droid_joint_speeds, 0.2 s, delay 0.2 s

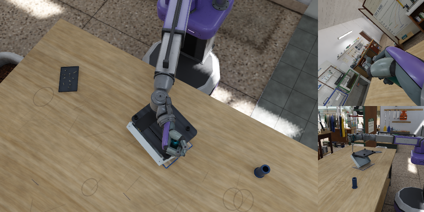R joints -21 95 181 85 -29 7, 788 432 370, 6 100 4, 100 -6 1, 0, tips 38 65 101, 19 32 74, 5 29 74, -8 25 71, -22 30 73. Torso joints 545. Base. Camera 1023 477 1300, -33 -22 -92, -53 85 -2

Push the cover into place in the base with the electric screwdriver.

[0.26, 0.04, -0.090, -0.20, -0.05, 0.24, 1.00, 0.000, 0.000, 0.000, 0.000, 0.000, 0.000, 0.000, 0.000, 0.000, 0.000, 0.000, 0.000, 0.000, 0.000, 0.000, 0.000, 0.000, 0.000, 0.00]
